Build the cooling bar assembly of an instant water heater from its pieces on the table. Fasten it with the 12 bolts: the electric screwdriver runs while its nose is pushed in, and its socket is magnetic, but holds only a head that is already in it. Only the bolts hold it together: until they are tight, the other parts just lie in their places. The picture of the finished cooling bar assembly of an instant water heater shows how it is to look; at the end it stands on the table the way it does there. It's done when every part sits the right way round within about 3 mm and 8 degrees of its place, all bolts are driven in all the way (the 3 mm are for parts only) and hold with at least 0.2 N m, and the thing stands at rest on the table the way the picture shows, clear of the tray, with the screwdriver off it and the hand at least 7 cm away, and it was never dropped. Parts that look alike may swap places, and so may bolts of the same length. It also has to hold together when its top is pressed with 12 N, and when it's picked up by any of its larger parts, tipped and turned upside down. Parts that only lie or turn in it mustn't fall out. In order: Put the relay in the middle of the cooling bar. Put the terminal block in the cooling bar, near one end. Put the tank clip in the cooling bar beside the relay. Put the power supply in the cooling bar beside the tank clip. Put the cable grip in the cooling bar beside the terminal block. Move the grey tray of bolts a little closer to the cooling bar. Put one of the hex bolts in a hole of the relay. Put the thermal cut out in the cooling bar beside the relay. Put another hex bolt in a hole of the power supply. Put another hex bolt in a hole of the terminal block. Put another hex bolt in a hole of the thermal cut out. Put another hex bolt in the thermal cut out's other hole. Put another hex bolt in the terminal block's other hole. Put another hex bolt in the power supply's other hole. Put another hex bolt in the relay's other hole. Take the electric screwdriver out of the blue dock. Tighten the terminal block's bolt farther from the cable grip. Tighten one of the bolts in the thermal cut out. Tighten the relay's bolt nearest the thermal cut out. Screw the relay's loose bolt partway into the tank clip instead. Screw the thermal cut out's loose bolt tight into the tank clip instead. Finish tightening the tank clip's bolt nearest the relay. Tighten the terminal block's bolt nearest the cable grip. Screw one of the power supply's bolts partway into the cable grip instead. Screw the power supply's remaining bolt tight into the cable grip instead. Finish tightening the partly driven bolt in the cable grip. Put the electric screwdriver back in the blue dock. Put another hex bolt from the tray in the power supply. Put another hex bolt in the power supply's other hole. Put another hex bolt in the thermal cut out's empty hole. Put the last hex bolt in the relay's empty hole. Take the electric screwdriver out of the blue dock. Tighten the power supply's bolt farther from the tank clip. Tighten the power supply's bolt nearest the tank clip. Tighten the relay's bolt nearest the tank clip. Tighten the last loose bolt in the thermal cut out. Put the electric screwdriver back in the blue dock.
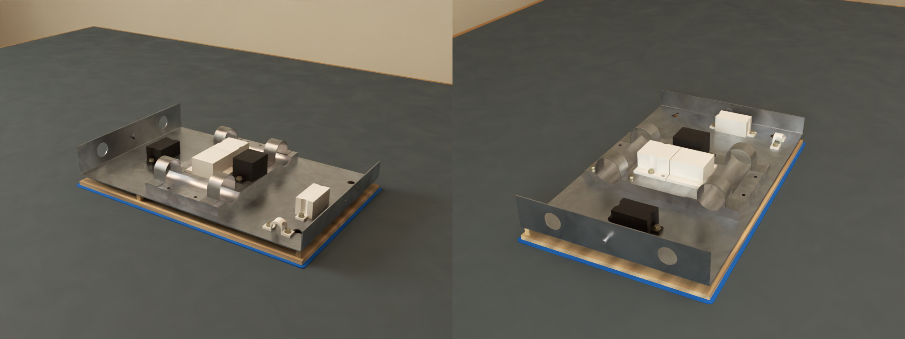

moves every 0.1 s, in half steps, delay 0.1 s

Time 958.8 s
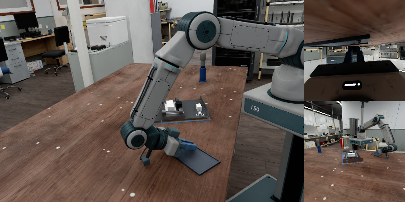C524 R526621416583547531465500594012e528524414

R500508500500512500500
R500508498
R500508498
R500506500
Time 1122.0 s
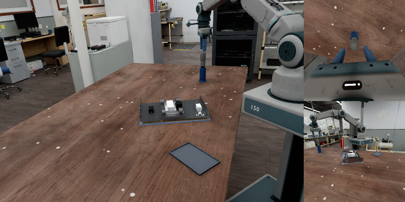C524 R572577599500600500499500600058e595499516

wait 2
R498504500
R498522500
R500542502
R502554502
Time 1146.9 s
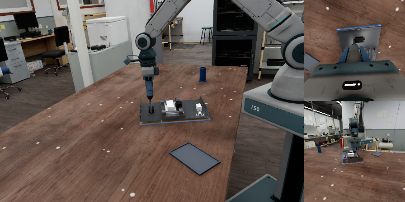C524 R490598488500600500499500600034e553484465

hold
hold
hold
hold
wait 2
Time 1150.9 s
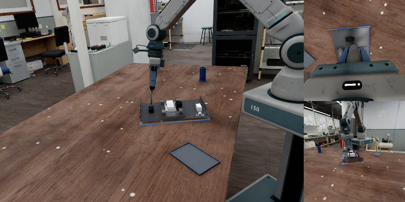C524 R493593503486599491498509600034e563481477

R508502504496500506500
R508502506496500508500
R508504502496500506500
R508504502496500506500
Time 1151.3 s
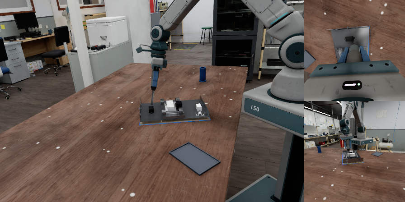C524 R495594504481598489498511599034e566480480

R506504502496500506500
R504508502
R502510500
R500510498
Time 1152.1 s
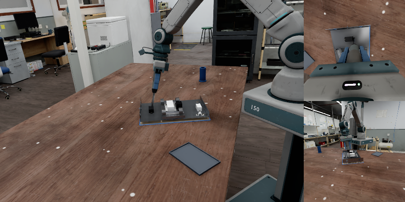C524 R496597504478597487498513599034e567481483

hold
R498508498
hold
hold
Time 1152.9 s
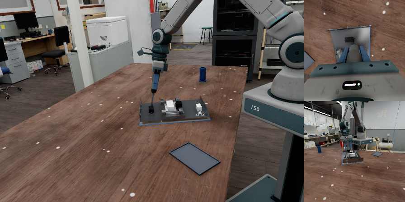C524 R495598503480597488498512599034e566482482

R492502494506500490500
R492502494506500490500
R494502494506500490500
R494502494506500490500
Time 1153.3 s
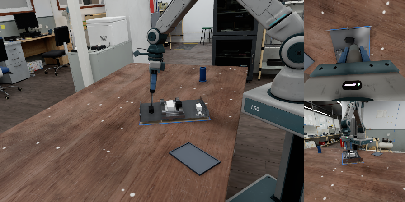C524 R493597502486599492499508600034e562482477

R494504494506500490500
R494504494506500490500
R494502494506500490500
R494502496506498490500
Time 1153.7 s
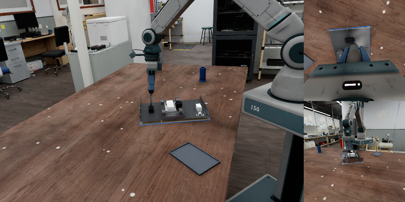C524 R491597501493600496499504600034e558483474

R494504496506500490500
R494504496504500490500
R494498496504500494500
R498500498
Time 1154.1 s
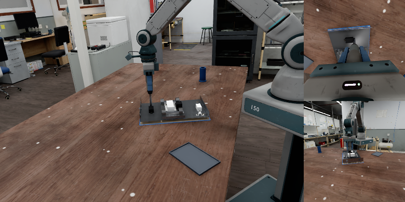C524 R490597500500600499499501600034e554485471

hold
hold
hold
hold
hold
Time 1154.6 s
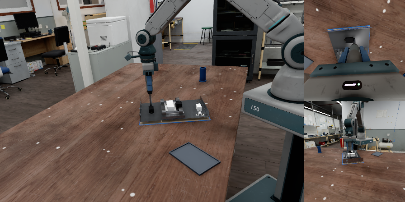C524 R490597500500600500499500600034e553486470

R500502500
R500506500
R500508500
R500510500
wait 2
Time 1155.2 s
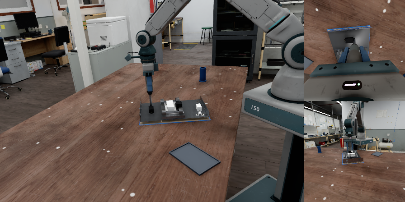C524 R490597500500600500499500600034e553486470

hold
hold
hold
hold
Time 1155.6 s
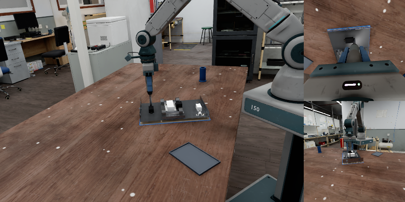C524 R490597500500600500499500600034e553486470

hold
R500508500
hold
hold
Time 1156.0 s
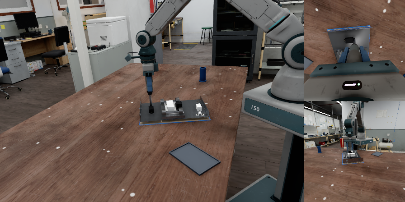C524 R490598500500600500499500600034e553486470

hold
R500508500
hold
hold
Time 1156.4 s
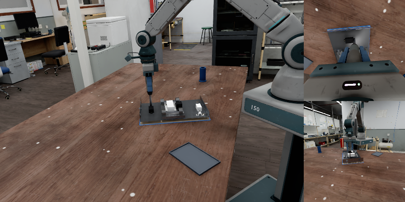C524 R490598500500600500499500600034e553486470

R498508502
hold
R500508500
hold
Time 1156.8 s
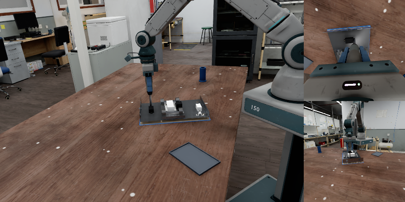C524 R489598500500600499499501600034e553487470

hold
hold
hold
R500508500
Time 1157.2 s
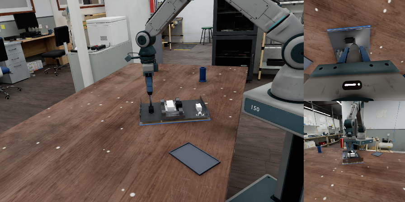C524 R490598500500600500499500600034e553486470

hold
hold
hold
hold
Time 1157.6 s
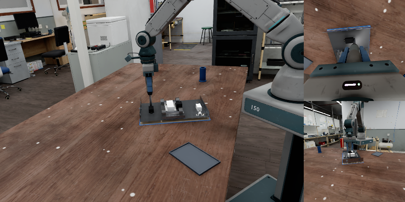C524 R490598500500600500499500600034e553486470

R500508502
hold
R500508500
R500508500
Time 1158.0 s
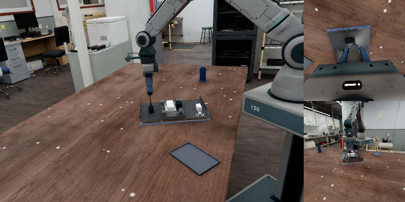C524 R490598500500600499499501600034e553487470

hold
hold
R500508500
hold
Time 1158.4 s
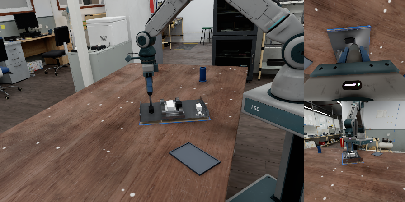C524 R490598500500600500499500600034e553487470

hold
hold
hold
hold
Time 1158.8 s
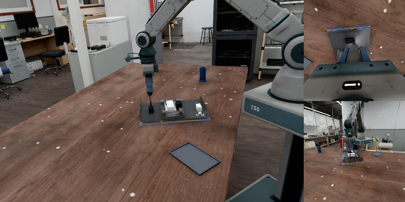C524 R490598500500600500499500600034e553487470

hold
hold
hold
hold
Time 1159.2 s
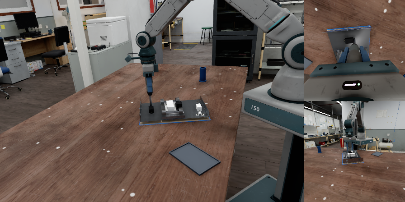C524 R490599500500600500498500600034e553487470

hold
hold
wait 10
R500494500
R500480500
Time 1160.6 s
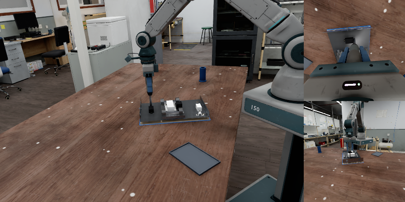C524 R490599500500600500499500600034e553487470

R502468500
R502454502
R510452500
R524454499
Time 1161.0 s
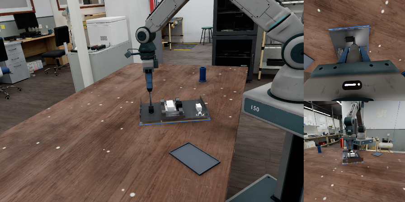C524 R490593500500600500499500600034e555484469

R548468496
R570486495
R568500495
R552502494
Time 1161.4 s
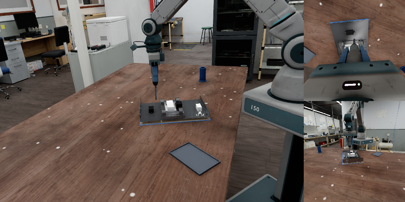C524 R499586500500600500499500600034e563476467

R528506497500500498500
R508508500
R498506502
R498502500
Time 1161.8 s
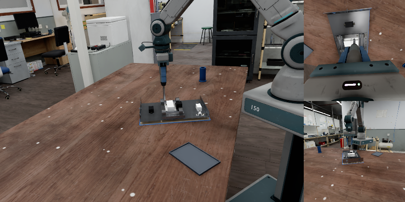C524 R506588499500600500499500600034e566474466

hold
hold
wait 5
R502500500
R504504498502500500500
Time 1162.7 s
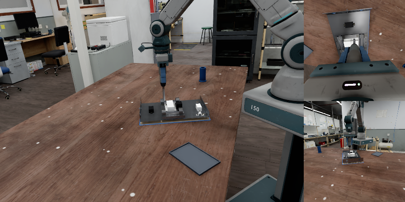C524 R506588499500600500499500600034e566474467

R506508496
R506508494504500500500
R504508496
R502508500
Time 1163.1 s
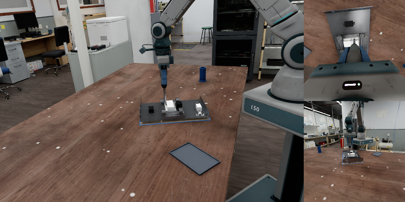C524 R507590498500600502499498600034e565474466

R502510502
R504510502
R504510500
R502508502
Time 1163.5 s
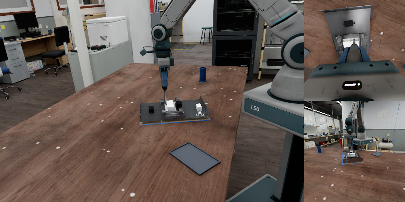C524 R507592499500600502499498600034e564475466

R500506502
R500506500
R500508498
R500510500
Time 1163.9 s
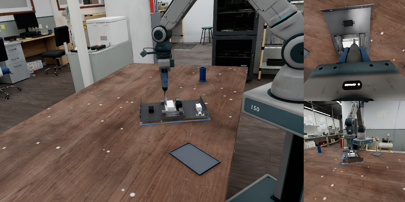C524 R507594499500600502499498600034e564475467

R500508500
hold
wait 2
R500502500498500500500
R500502502
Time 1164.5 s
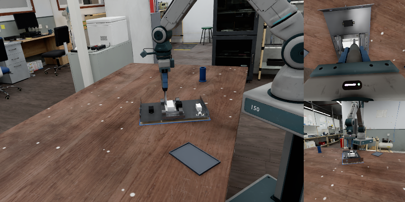C524 R507594499501600502499498600034e563475467

R500502502496500500500
R500502502
hold
hold
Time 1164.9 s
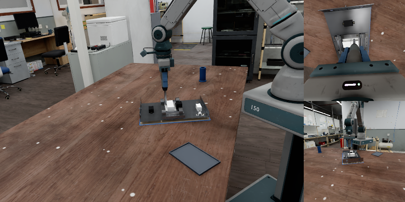C524 R507594499500600500499500600034e564476468

hold
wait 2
R500504502498500500500
R498504504496500500500
R498502508492500498500
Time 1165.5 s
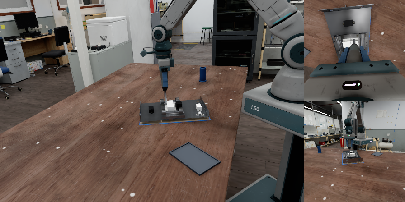C524 R507594499500600500499500600034e564476468

R498502510490500498500
R498504510490500500500
R500504510492500500500
R498504510492500498500
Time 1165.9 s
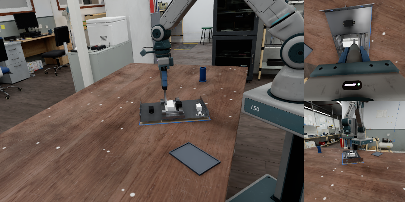C524 R507594501501600492499508600034e564478472

R498504510492498498500
R500504510492500498500
R500504508492500498500
R500504508492500498500
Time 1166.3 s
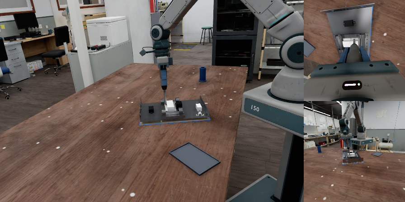C524 R507594503502599485499515599034e564480477

R500504510492500498500
R500504510492500498500
R500506510492500498500
R500508506
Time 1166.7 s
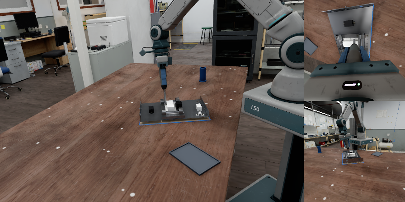C524 R507594505503598478500522598034e564483481

R500510500
R500510498
hold
hold
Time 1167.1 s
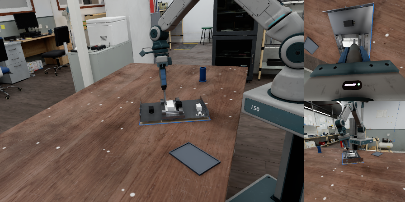C524 R506595506503597476500524597034e563484482

hold
R500504496504500500500
R502502494508500500500
R502502492510500502500
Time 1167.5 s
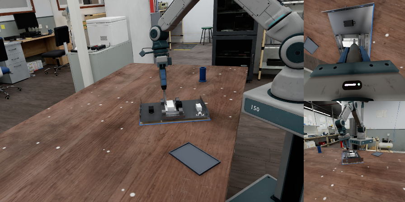C524 R506595505504597477500523597034e563484482

R504502492512500501500
R504502490512498501500
R502502490510500502500
R502502490510500502500
